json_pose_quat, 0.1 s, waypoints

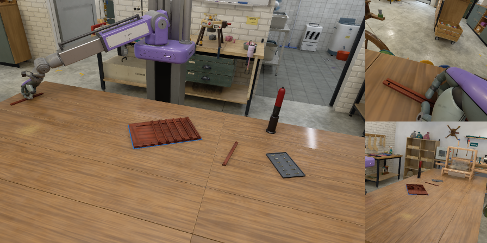R 570 -577 -3, 37 4 -93, -27 -95 -14, 0, tips 18 36 103, 19 59 104, 7 33 76, -8 29 68, -17 30 62. Base. Camera 1568 569 663, -83 -20 -52, -26 96 5
{"arm": {"position": [0.570, -0.577, -0.003], "rotation": [0.045, -0.972, 0.145, -0.181], "gripper": 0.000, "thumb": [0.018, 0.036, 0.103], "index": [0.019, 0.059, 0.104], "middle": [0.007, 0.033, 0.076], "ring": [-0.008, 0.029, 0.068], "little": [-0.017, 0.030, 0.062]}, "base": [0.000, 0.000, 0.000]}

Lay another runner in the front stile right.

{"arm": {"position": [0.570, -0.577, 0.003], "rotation": [0.042, -0.973, 0.140, -0.180], "thumb": [0.018, 0.038, 0.102], "index": [0.019, 0.057, 0.103], "ring": [-0.008, 0.030, 0.067], "little": [-0.017, 0.031, 0.062]}, "base": [0.000, 0.001, 0.000]}
